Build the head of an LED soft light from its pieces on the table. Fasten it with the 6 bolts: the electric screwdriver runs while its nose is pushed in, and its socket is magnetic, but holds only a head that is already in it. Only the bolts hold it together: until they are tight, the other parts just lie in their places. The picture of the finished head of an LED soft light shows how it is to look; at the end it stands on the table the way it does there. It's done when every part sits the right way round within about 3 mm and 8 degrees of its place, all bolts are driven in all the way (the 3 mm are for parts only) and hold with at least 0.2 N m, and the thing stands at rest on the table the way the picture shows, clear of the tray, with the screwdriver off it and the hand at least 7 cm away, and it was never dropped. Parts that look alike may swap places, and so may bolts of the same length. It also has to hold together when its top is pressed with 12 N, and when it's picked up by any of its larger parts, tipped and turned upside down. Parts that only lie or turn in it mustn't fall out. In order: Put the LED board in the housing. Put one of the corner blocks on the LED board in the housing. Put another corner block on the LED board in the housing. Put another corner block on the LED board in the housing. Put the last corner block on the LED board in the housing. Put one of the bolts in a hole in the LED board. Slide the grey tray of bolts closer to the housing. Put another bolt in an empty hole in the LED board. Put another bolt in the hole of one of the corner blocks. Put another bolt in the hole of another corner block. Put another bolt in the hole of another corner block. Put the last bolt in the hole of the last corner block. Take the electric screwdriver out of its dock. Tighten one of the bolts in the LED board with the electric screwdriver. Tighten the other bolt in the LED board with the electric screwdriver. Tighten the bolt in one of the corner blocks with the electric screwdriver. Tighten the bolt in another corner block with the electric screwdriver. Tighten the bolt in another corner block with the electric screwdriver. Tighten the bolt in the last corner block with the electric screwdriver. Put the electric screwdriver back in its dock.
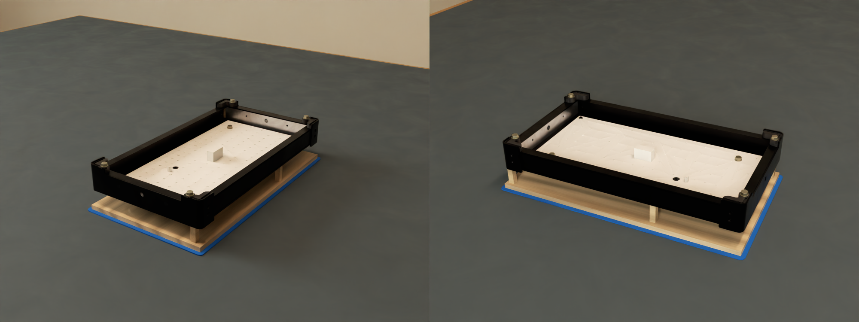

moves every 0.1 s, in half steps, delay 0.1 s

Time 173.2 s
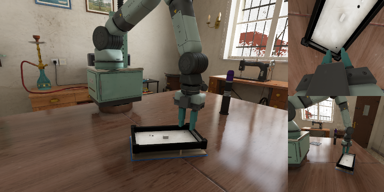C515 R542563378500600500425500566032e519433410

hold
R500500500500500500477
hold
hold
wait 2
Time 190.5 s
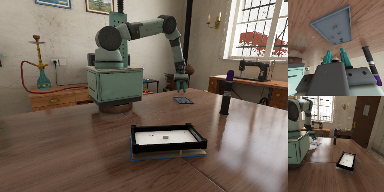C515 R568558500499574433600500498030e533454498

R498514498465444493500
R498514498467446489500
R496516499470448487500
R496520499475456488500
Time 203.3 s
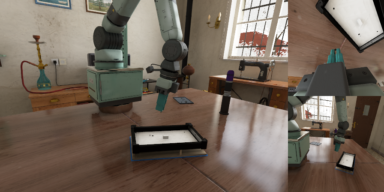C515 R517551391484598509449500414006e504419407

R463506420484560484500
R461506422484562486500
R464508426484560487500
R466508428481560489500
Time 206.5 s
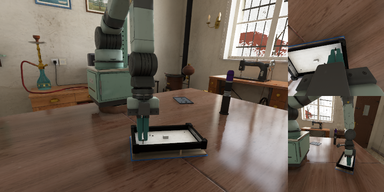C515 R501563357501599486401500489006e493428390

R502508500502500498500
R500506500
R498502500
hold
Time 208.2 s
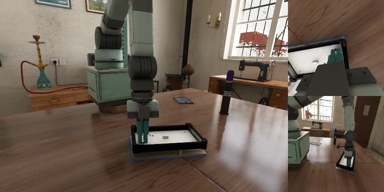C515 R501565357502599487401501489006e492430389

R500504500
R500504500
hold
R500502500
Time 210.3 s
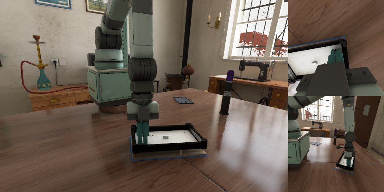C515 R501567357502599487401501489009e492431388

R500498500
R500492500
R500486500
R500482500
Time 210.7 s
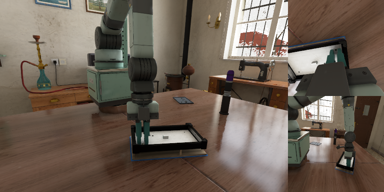C515 R501566357502599487401501489012e492430388

R500480500
R500478500
R500482500
R500492500
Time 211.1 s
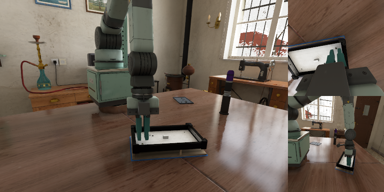C515 R501562357502599487401501489012e491427390

hold
hold
hold
hold
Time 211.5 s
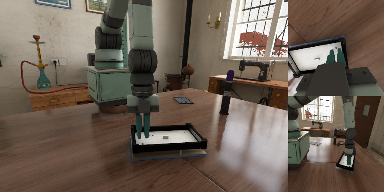C515 R501561357502599487401501489012e491426391

hold
hold
hold
hold
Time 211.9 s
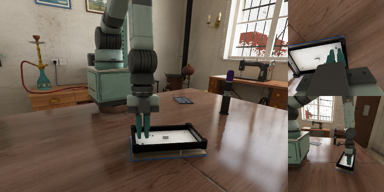C515 R501561357502599487401501489012e491426391

hold
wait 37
R500498500
R500488500
R500476502
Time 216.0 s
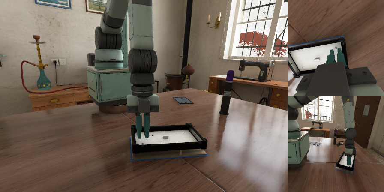C515 R501561357502599487401501489012e491426391

R504466511
R510464526500500500532
R524468554502500500500
R536478582
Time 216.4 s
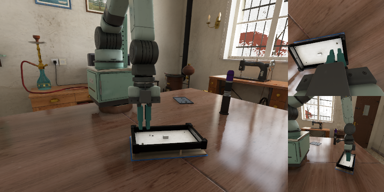C515 R503554361502599487401501489012e491421396

R542484597504500501500
R543486603
R544490601504500501500
R544492599
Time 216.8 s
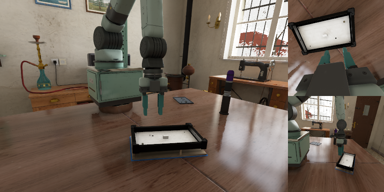C515 R511550381502599489401501489044e499414408

R544496601504498501500
R542496601
R543498603504500501500
R544500601
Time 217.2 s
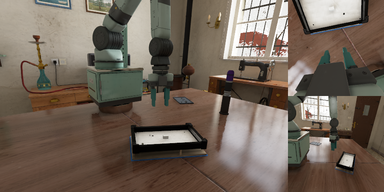C515 R520549403502600491401501488044e507412422

R544502601504500501500
R544502601
R544504601
R545504604504498501500
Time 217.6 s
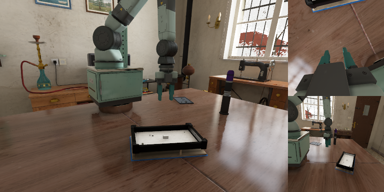C515 R529550424501600493401500488044e514411438

R546504602
R544506599504500501500
R543508603
R546510602
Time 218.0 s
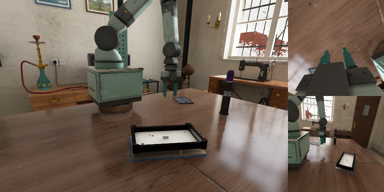C515 R538551446501600495401500488044e519413458

R546512600504500501500
R544514597
R542516599
R542520599502498498500
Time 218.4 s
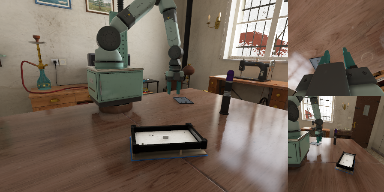C515 R547553467500600496401500488044e520418476

R542526597504498499500
R542530597504500501500
R539536591504500501500
R534542582
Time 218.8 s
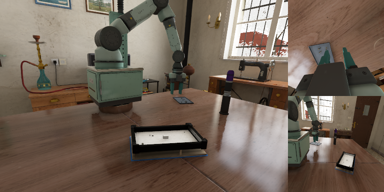C515 R556559488500600498401500488044e521426492

R522540554
R512532528
R506524511
R504518503
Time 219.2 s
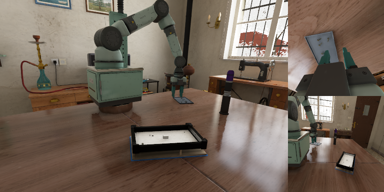C515 R560567498500600499401500487044e523435500

hold
hold
R498500500
hold
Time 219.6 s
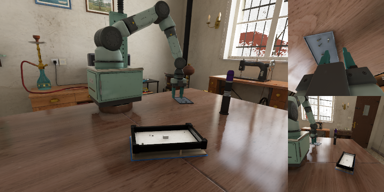C515 R560568498500600499401500487044e524437500

hold
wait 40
R500504500502500500492
R502512502
R502518502
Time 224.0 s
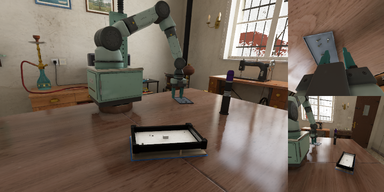C515 R560569498500600500401500487042e524437500

R502518500500500500492
R502514498
R500510500500500500492
R500508500
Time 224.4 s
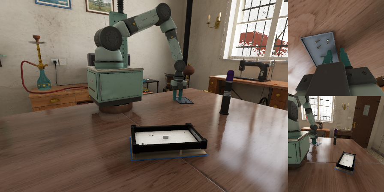C515 R561573498500600500401500487022e526440499

R500504500500500500492
R500502500
R500500500500500500495
R500500500
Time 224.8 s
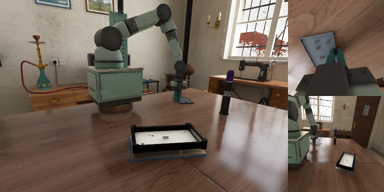C515 R560573498500600500401500487006e527441499

R500500500500500500497
hold
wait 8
R498500500
R492500497
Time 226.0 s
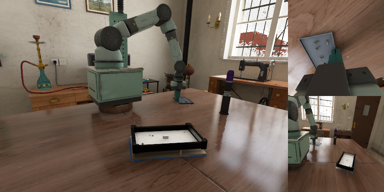C515 R560573498499600500401499487003e527441500

R486500496
R479500493
R473500490
R471500490
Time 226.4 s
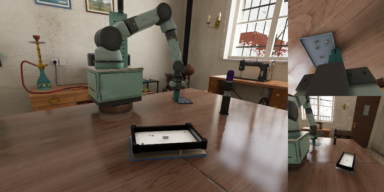C515 R558573498501600501401501487003e527440498

R471500490
R469500489
R471500488
R471500490
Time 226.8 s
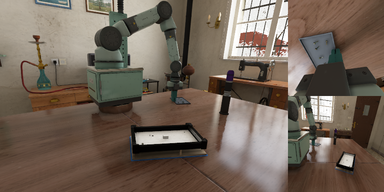C515 R554573496501600500401501487003e527438496

R469500489
R467502489
R469502489
R469502489
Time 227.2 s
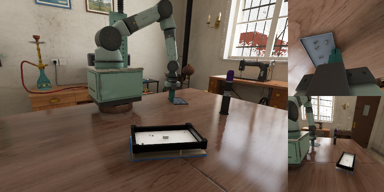C515 R549573494501600500401501487003e527436494

R470502487
R468502487
R468502487
R467502489
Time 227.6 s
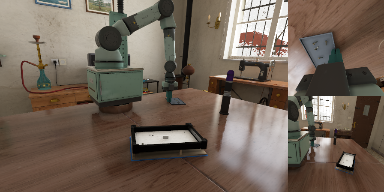C515 R545573492501600500401501487003e528435490

R469500489
R468500487
R470500487
R470500487
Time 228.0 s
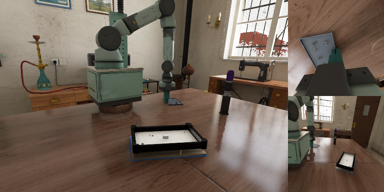C515 R540573490501600501401501487003e529434487

R469500489
R469500489
R471500490
R477502493
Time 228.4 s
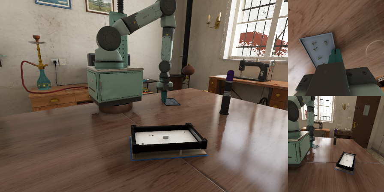C515 R536573489501600500401501487003e530433484

R481502495
R482502495
hold
hold
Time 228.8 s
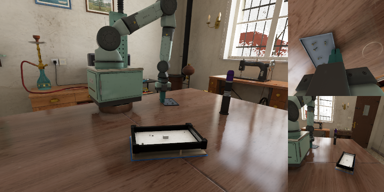C515 R534573488501600500401501487003e531433482

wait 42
R492502499500500502515
R492502499500500502507
hold
hold
hold
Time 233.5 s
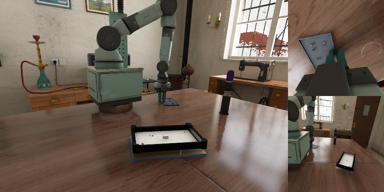C515 R533574488500600500401500487010e531433481

R500496500
R500490500
R500486500
R500484498
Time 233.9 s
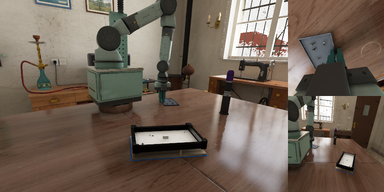C515 R533573488500600500401500487010e530433482

R502490498
R502496500
hold
hold
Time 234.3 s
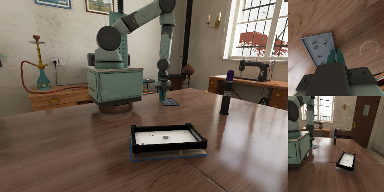C515 R533571488500600500401500487010e529430482

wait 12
R500494500
R500482500
R502472500502496500500
R504468499508486501500
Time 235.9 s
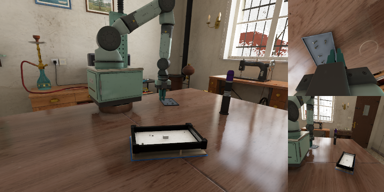C515 R533569488500600500401500487010e527429483

R508474497516472504500
R511484496523456507500
R513494496527446510520
R515498496529442512500
